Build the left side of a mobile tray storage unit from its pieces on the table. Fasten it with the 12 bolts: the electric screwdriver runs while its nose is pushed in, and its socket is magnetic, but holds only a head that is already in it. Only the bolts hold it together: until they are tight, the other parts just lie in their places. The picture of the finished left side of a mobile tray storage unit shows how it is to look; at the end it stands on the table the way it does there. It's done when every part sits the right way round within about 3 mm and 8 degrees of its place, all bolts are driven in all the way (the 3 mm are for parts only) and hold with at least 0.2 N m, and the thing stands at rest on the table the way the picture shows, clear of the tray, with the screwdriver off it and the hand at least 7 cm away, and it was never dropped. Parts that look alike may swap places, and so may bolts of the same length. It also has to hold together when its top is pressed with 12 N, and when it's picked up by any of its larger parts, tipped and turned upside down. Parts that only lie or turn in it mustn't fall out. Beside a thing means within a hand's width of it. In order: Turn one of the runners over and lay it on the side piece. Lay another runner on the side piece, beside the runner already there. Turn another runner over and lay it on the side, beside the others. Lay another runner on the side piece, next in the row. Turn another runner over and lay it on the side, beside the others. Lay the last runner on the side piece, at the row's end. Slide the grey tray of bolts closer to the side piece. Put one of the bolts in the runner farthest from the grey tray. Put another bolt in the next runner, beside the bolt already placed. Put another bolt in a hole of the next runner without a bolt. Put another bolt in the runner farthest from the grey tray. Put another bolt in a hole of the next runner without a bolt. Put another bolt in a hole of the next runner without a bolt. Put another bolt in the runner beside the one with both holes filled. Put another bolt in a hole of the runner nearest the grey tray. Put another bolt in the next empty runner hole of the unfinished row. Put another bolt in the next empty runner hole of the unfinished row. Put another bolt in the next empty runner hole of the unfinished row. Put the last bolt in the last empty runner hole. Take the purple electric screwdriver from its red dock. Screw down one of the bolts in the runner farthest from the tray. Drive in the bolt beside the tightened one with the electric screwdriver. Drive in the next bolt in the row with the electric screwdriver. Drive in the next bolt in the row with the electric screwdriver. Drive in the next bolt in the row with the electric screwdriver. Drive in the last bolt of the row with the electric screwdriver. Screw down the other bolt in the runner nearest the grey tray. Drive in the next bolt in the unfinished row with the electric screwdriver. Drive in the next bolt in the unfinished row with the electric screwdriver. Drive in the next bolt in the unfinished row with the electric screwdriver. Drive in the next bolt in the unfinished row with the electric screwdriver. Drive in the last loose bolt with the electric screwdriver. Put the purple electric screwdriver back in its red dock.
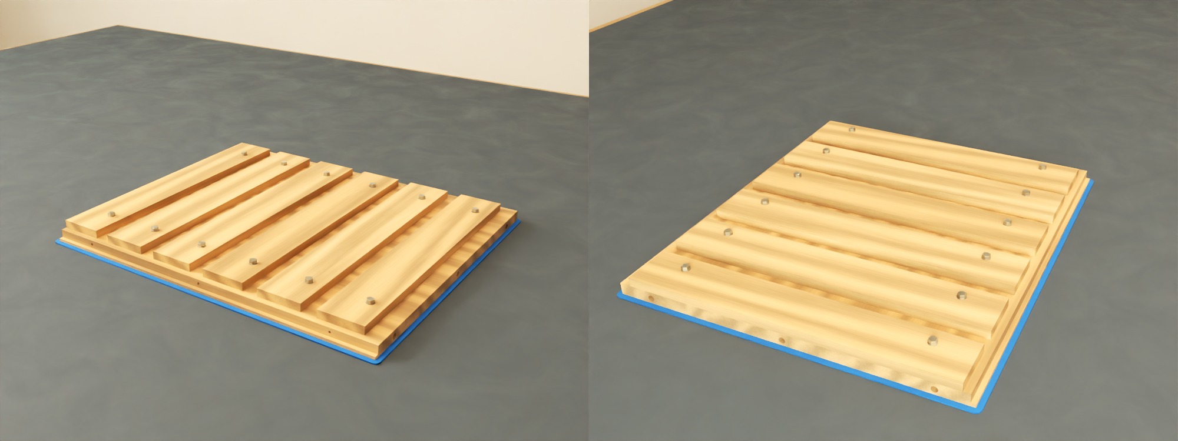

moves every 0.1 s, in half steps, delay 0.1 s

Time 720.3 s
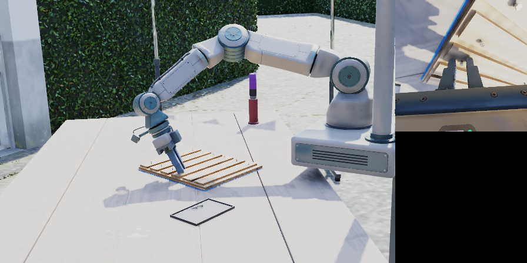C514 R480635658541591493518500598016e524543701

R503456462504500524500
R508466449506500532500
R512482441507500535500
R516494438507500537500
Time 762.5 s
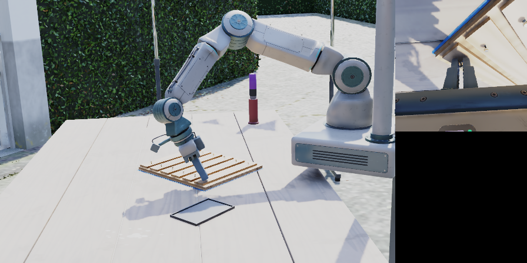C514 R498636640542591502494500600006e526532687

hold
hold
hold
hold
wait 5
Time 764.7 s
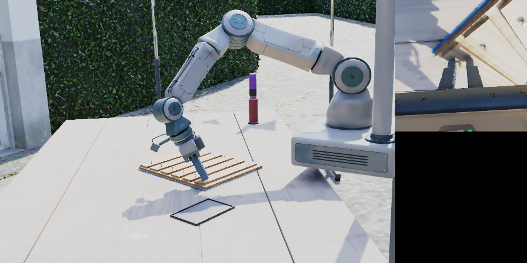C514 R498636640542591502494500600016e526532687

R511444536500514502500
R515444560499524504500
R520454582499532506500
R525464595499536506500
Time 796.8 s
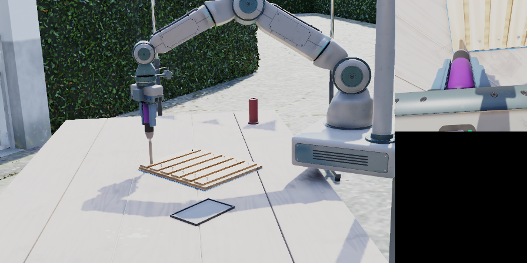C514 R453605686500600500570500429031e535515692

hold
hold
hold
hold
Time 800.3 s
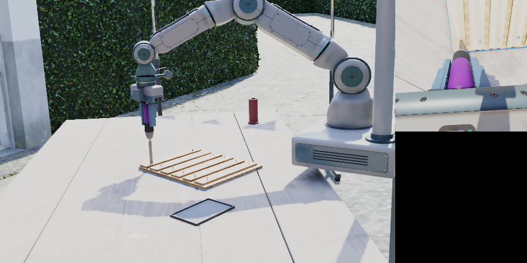C514 R453605686500600500570500429031e535515692

hold
hold
hold
hold
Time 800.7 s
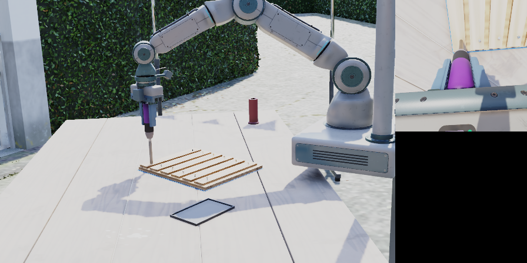C514 R453605686500600500570500429031e535515692

hold
hold
hold
hold
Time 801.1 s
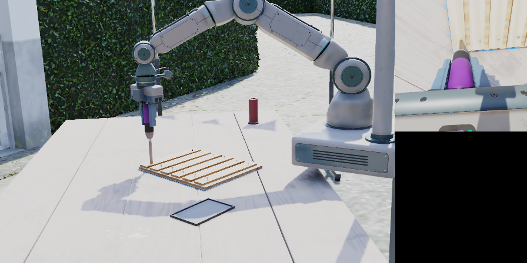C514 R453605686500600500570500429031e535515692

hold
hold
hold
hold
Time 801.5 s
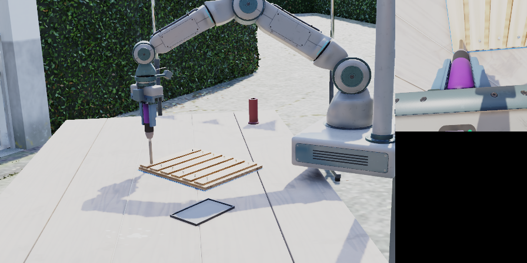C514 R453605686500600500570500429031e535515692

hold
hold
hold
hold
R500504500
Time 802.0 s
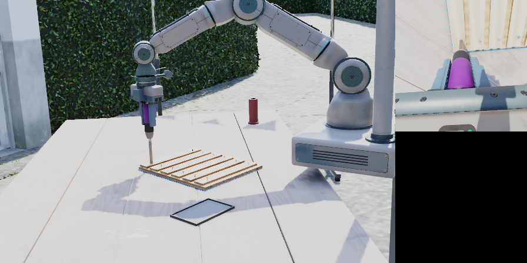C514 R453605686500600500570500429031e535515692

R500490500
R501478496
R508470490
R521466476
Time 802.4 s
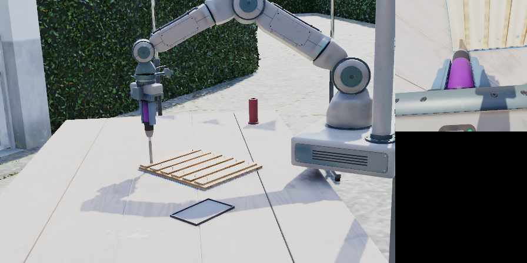C514 R453603686500600500570500428031e536515692

R542482463
R545498458
R539504466
R524508480
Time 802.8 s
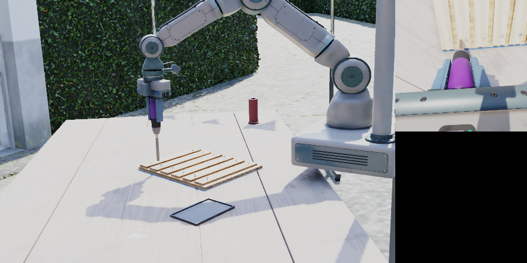C514 R460600679500600500570500429031e541508689

R511510493
R502508500
R500506502
R500506500
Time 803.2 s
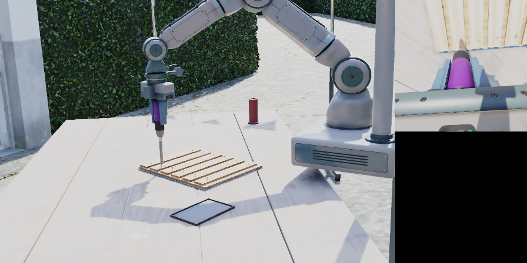C514 R462602677500600500570500429031e542506688

R500506500
R500510500
R500512502
R502510501
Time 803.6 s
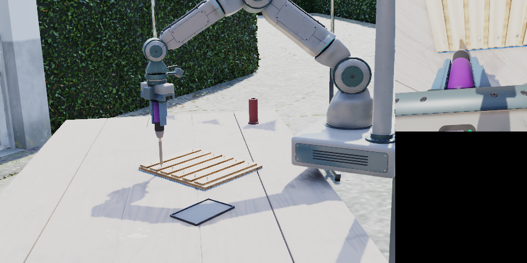C514 R462603677499600500570501429031e542506688

hold
hold
hold
hold
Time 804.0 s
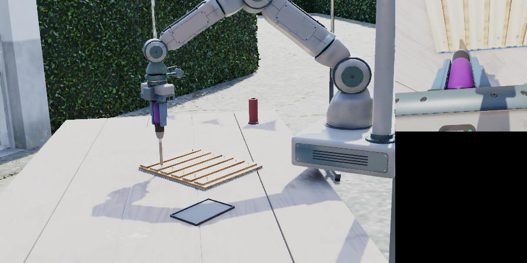C514 R462603677500600500570500429031e542506688

hold
hold
hold
hold
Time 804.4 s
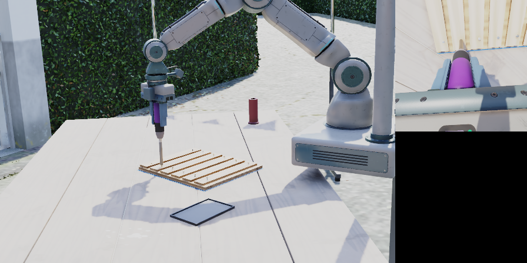C514 R462603677499600500570500429031e542506688

R500508500
hold
R500510500
hold
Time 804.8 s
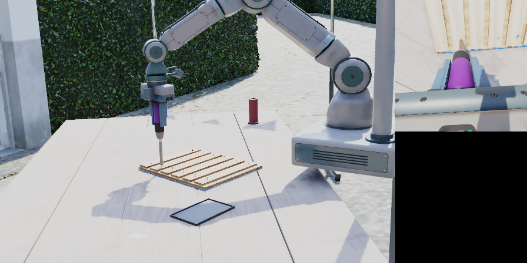C514 R462603677500600500570500429031e541507688

hold
R500508500
R500510500
hold
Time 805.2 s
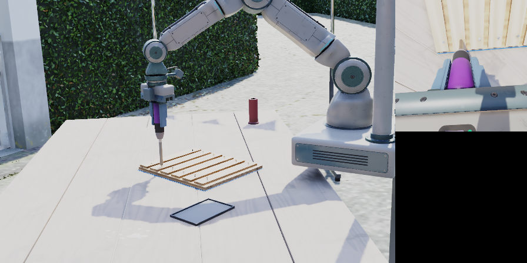C514 R462604677500600500570500429031e541507688

hold
R500510500
hold
hold
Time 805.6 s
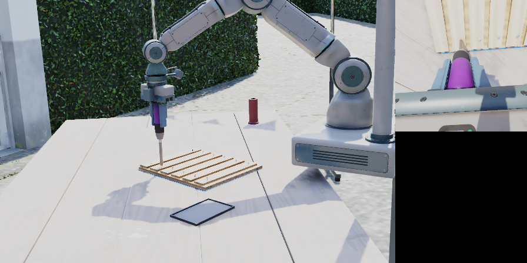C514 R462604677500600500570500429031e541507688

hold
hold
R500510500
hold
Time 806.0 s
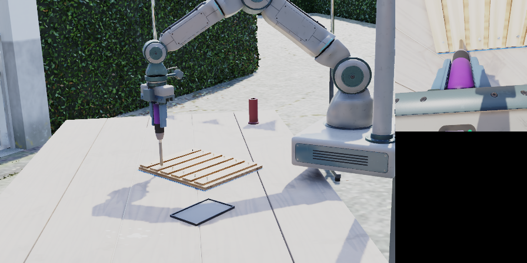C514 R462604677500600500570500429031e541507688

hold
hold
R500510500
hold
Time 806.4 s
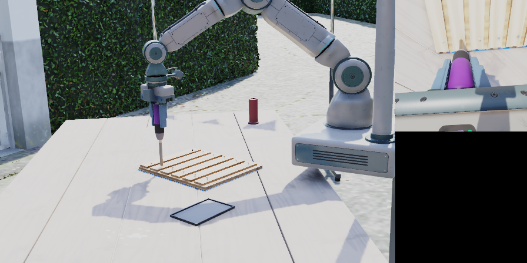C514 R462604677500600500570500429031e541507688

hold
hold
R500510500
hold
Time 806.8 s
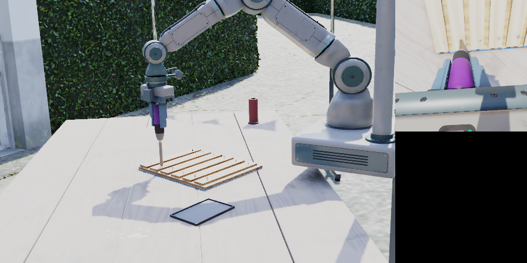C514 R462604677500600500570500429031e541507688

hold
hold
hold
R500510500
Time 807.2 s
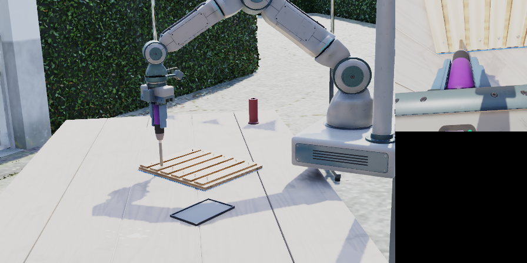C514 R462604677500600500570500429031e541507688

hold
hold
hold
hold
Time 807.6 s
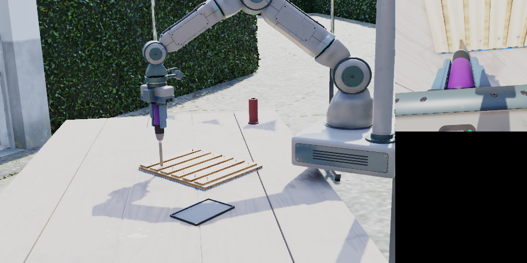C514 R462605677500600500570500429031e541507688

R500510500
hold
hold
hold
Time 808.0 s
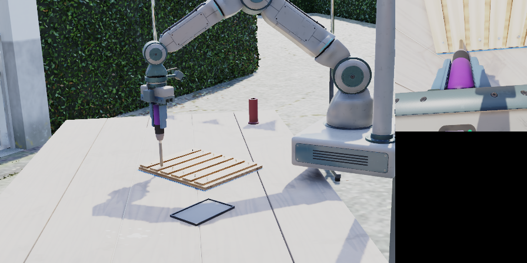C514 R462605677500600500570500429031e541507688

hold
R500510500
hold
hold
